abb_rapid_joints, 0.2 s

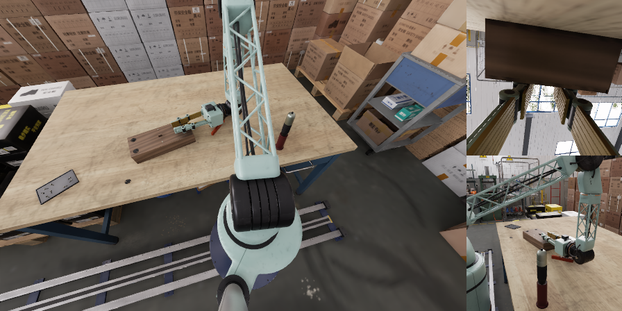R joints 54 62 120 66 91 -1, 567 -210 87, 50 87 3, -87 50 0, 38. Torso joints 9. Base. Camera 17 148 668, 29 -49 -82, -86 -51 0
MoveAbsJ [53.8,61.5,120.1,66.2,91.2,-1.5], vmax, fine, tool0;
g_MoveTo 38.1;
Set_torso [9.4];
Set_base [0.0,0.0,0.0];

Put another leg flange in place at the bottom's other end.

MoveAbsJ [53.8,60.3,120.3,65.8,90.6,-1.2], vmax, fine, tool0;
g_MoveTo 46.1;
Set_base [0.1,0.0,0.0];
